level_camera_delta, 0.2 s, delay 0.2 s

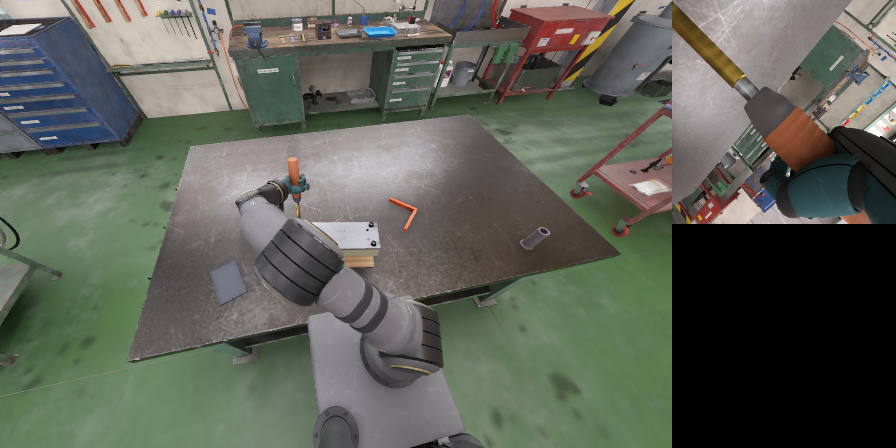R -73 476 515, 91 18 38, -42 22 88, 0, tips 30 53 86, 17 30 59, 5 30 58. Base. Camera 1544, 0 81 59, 100 0 0

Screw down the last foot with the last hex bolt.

R500504501500500500500t499503499i502508488m500510488 B500500500
